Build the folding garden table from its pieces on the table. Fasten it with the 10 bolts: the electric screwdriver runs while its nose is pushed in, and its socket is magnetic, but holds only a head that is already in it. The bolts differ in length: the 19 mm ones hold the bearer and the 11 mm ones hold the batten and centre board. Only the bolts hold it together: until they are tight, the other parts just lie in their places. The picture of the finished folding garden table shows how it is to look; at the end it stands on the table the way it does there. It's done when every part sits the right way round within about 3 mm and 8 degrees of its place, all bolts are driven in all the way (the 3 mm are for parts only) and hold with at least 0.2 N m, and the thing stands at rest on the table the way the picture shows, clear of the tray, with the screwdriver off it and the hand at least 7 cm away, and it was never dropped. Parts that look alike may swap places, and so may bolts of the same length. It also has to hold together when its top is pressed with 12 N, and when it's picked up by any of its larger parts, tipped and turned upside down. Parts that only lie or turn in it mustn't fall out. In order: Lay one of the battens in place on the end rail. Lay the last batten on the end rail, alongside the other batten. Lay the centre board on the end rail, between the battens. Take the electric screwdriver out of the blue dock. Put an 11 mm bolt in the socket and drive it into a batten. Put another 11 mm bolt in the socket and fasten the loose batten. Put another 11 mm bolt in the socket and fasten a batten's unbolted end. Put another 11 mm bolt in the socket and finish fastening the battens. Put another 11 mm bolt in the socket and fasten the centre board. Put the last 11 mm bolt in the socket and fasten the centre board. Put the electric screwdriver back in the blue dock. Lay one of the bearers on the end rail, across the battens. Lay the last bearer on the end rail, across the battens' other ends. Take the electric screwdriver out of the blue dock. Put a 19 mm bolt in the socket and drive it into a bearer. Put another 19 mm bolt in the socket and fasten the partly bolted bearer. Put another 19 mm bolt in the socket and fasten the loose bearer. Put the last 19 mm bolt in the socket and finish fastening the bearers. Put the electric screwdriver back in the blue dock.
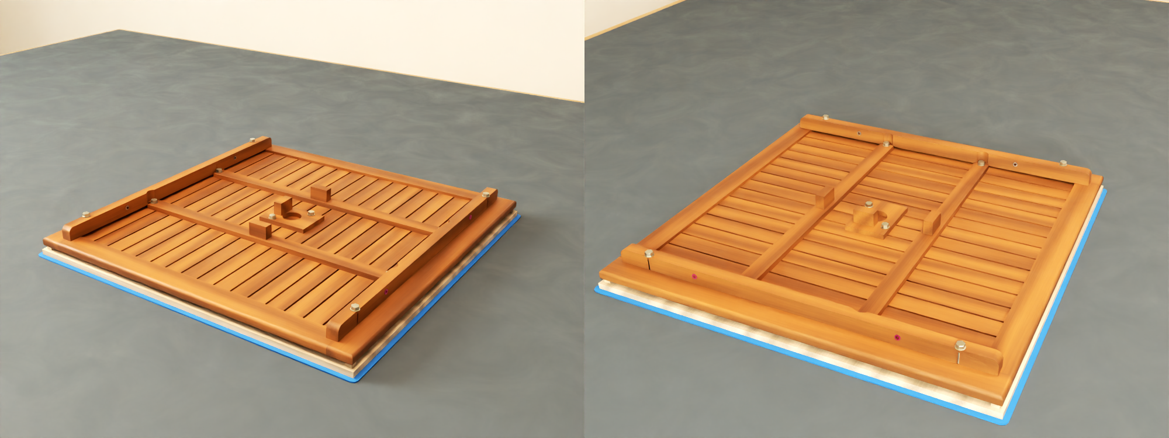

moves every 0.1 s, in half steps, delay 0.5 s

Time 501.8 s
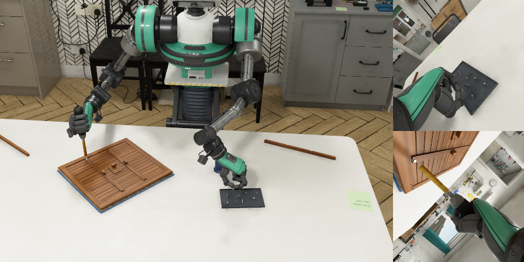C532 R379710589417504444555520419000t536566601i520537570m506535571r491529568l479528567e402717717 L532750554505600499404505528000t517461606i520449608m506455564r490458557l478459551e547698637

Ri500507485
Rr499511483
hold
hold
Lt501497498
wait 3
Li500504497
hold
Rt498505498
hold
hold
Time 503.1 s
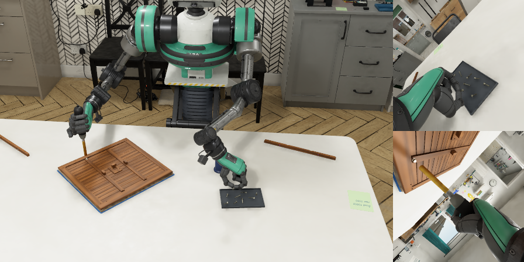C532 R379710589417504444555520419000t535565602i520537570m506535571r491529568l479528567e402717717 L532750554505600499404505528000t518461606i520449608m506455564r490458557l478459551e547698637

Ri501506485
hold
hold
Rt498505496
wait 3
R502496501 L500496500
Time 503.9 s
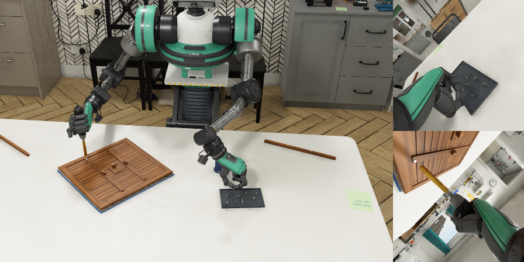C532 R379710589417504444555520419000t536565602i520537570m506535571r491529568l479528567e402717717 L532750554505600499404505528000t518461606i519449608m506455564r490458557l478459551e547698637

R502494501i500507486 L500492500
R502486501 L491484499
R501480503t499505497m500507483 L481478500496502502500
R504472500502498497500 L463472498493504503500
R512468496502496494500 L452468497492504505500
R531468489506492487500 L436464496490506505500t500497499
R552476482509486479500 L426464500488508507500
R568480475512480474500 L422466499486508507500e478490498
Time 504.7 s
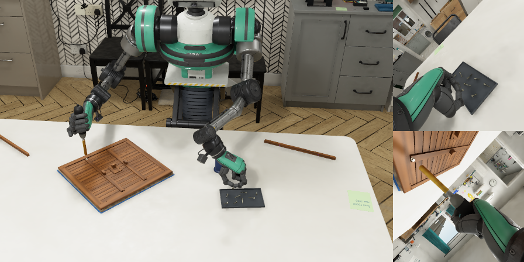C532 R379709589417504444555520419000t536565601i520537570m506535571r491529568l479528567e401717717 L531748554505600498404505528000t518461606i519449608m506455564r490458557l478459551e547698637

R575484472514478471500 L421466501485508509500e484484492
R578488472515476469500 L426470504486508510500e494482491
R578492472515476469500i499507485 L430472509488510511500e501484491
R576496471515476469500t498506497 L438476515488510511500
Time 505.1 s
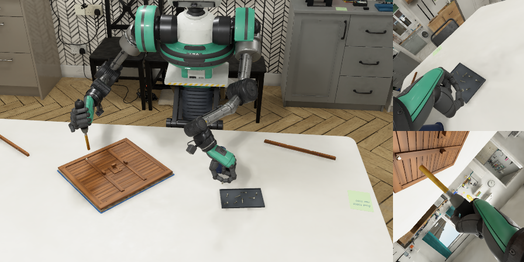C532 R381704588419508442558519421000t536565601i520537570m506535571r491529568l479528567e397714715 L522742553502600493405504531000t518461606i519449608m506455564r490458557l478459551e544697636

R577496469515476469500m499507483e498492448 L444476521488510511500
R577500469515476469500 L450480530490510512500
R580502468513476468500 L456482536490510515500
R579506470513476468500 L466488542491510513500e523526512
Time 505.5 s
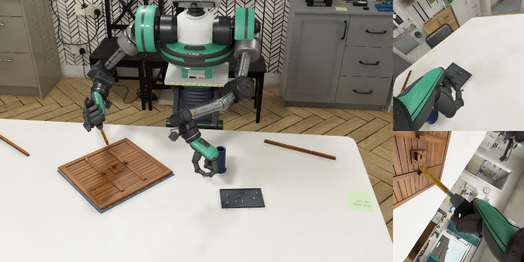C532 R396702582431527433572513432000t536565601i520537570m506535571r491529568l479528567e391709707 L506736553496598483407503536000t518461606i519449608m506455564r490458557l478459551e540694635

R577508469513476468500t498505497 L474490548491510513500
R576512468515476469500 L481494555491510513500i501505497
R574516467515476469500i500507485 L487498561493510515500
R574520467514476471500m500507484 L491500566493508515500
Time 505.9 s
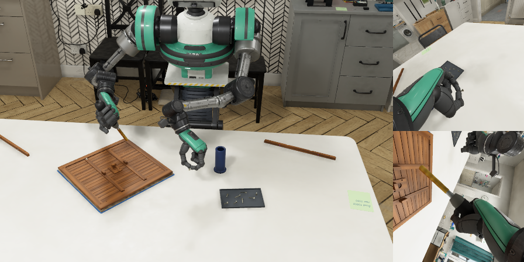C532 R412702576450546427583504445000t536565602i520537570m505535571r491529568l479528567e391707697 L494731556487596475409499542000t518461606i519449608m506455564r490458557l478459551e540695636

R577524466512476470500 L496500569493508515500
R578528467513476468500 L501502572495510516500e546536532
R578530467513478468500t497505497 L504504574496510517500
R578532467515478469500 L506506575497510515500
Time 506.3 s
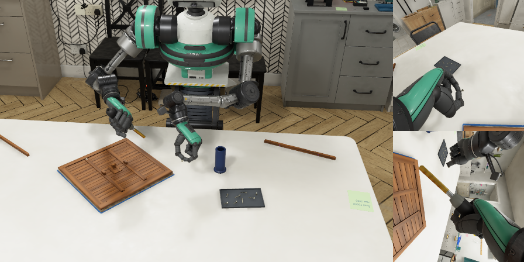C532 R431706569475563426591489460000t536565602i520537570m505535571r491529568l479528567e394707686 L487729567475592470414493550000t518462606i519449608m506455564r490458557l478459551e546701639

R574532467514476471500 L505504573496508514500
R571534472513478473500 L505504565497508512500t499497498
R569534478512482474500 L506504556498506511500
R559532493509486482500t498505497i501506485l499513481 L506504542499504509500
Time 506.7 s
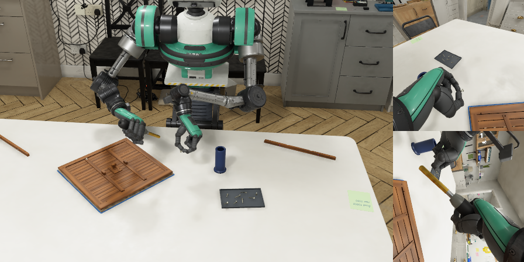C532 R447712562501572431593473474000t536565602i520537570m505535571r491529568l479528567e401708677 L486729581463587468418486556000t518462606i519449608m506455564r490458557l478459551e554710646

R545524512505492489500 L504502527
R527518525 L503500514501502503500
R518510524 Li501504497
R508504513m500507484 Lt501496499
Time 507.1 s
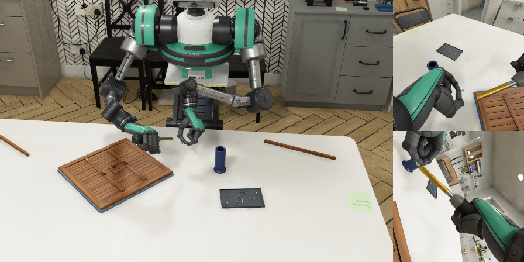C532 R463719556526575440589457484000t535565602i520537570m505535571r491529568l479528567e411709667 L487730595453582468423480561000t517462606i519449608m506455564r490458557l478459551e562716654

R504500505
R501500503502498501500 L500500500
Rl498513481
L499498502
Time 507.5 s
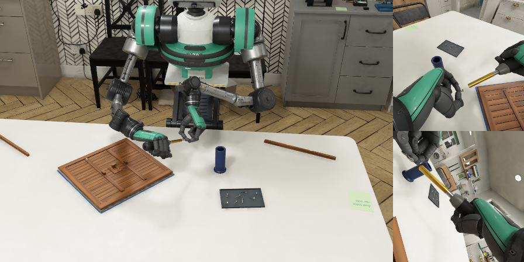C532 R471724558534575443587451488000t535565602i520537570m505535571r491529568l479528567e417712666 L487730600450581468425478562000t517462606i519449608m506455564r490458557l478459551e566718658

hold
hold
Rt499506497r499510482
hold
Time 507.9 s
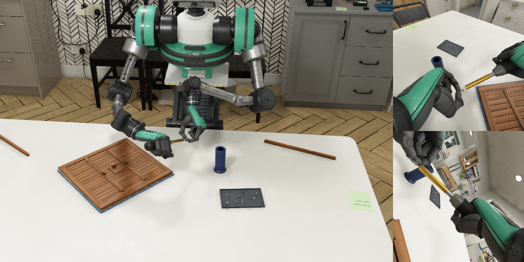C532 R472725559534575443587452488000t535565602i520537570m505535571r491529568l479528567e417713667 L488730600450581469425477562000t517461606i519449608m506455564r490458557l478459551e566718658

Ri500507486
Rt498506496
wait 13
Rt497505496
Rm500508485
hold
hold
hold
Rt498505498
Ri500506485
hold
hold
hold
R500498500501502503500
R497500501502502504500r499511483
R495502504507504504500
R492506505512506508500
R491510503517508511500
R489512502518508512500
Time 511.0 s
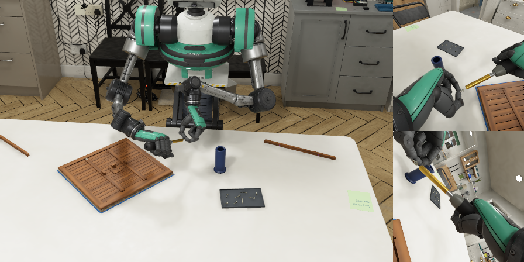C532 R472725559534575444587452488000t536565602i520537570m506535571r491529568l479528567e417713667 L487730600450581469425477562000t517461606i519449608m506455564r490458557l478459551e566718658

R489510502518508512500
R491508503512506510500
R493504503507504507500
R496500502505502503500
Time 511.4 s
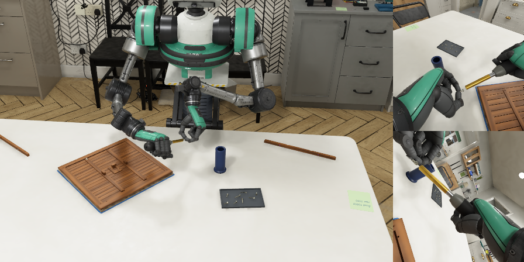C532 R471726560530578446588455484000t536565602i520537570m506535571r491529568l479528567e416712667 L487730600450581469425477562000t517461606i519449608m506455564r490458557l478459551e566718658

hold
hold
hold
hold
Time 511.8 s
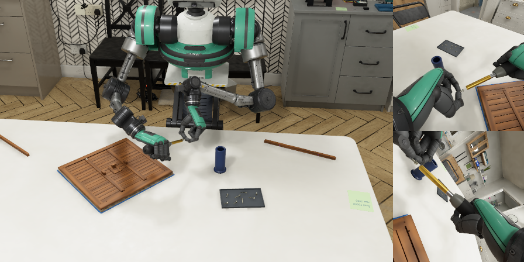C532 R469729560521586453590464475000t536565602i520537570m506535571r491529568l479528567e414710665 L487730600450581469425477562000t517461606i519449608m506455564r490458557l478459551e566718658

hold
hold
Rt499506496
Rr498510483
Lt501497499
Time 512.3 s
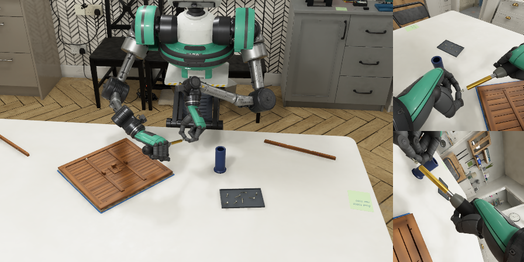C532 R468729560519587455590466473000t536565602i520537570m506535571r491529568l479528567e414710665 L487730600450581469425477562000t517461606i519449608m506455564r490458557l478459551e566718658

Rl498512480
hold
Rt498505497
hold
hold
hold
hold
hold
Rr499511483
hold
hold
Rl499513480
hold
Rt497505497
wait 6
Rt498505497
hold
Rl498513481
hold
R503496502498500496500
R507496504494496491500
R510496507492494487500
R511496505492494487500
R510498507495496490500
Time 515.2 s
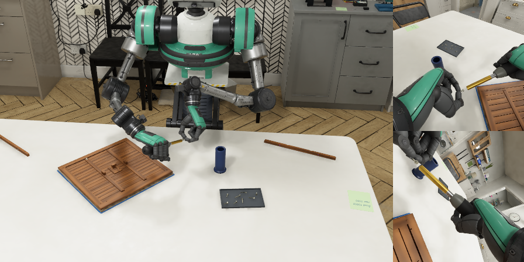C532 R468729560519587455590466473000t536565602i520537570m506535571r491529568l479528567e414710665 L487730600450581469425477562000t517462606i519449608m506455564r490458557l478459551e566718658

R508498505
R504498505
R502498504
R501498506
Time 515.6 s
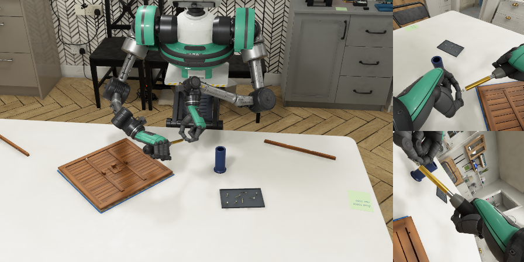C532 R470729561526584452588459477000t536565602i520537570m506535571r491529568l479528567e415711666 L487730600450581469425477562000t517462606i519449608m506455564r490458557l478459551e566718658

Rm499508485
R501500506502502504500t499505497
R498502503507504512500
R495502504511506516500
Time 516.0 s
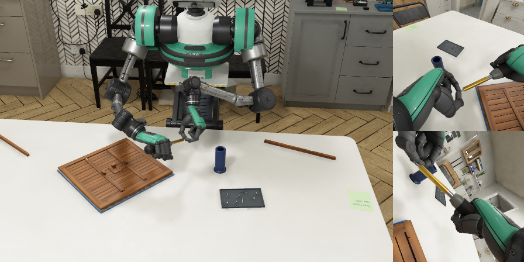C532 R471729562530582450587456479000t536565602i520537570m506535571r491529568l479528567e416713668 L487730600450581469425477562000t517461606i519449608m506455564r490458557l478459551e566718658

R492500505512508518500 L500500500
R491502506512508518500m500508485 L502498501
R491500506514508519500
R492500505511506516500 L500500500
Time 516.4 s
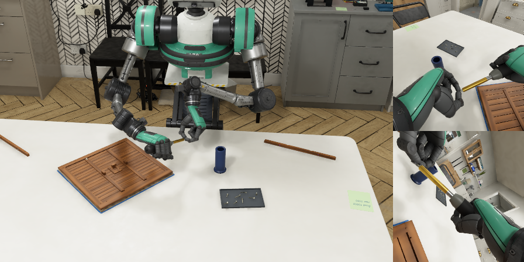C532 R471729562528583451588457478000t536565602i520537570m505535571r491529568l479528567e415713668 L487730600450581469425477562000t517461606i519449608m506455564r490458557l478459551e566718658

Rt498505497
Ri500507486
hold
hold
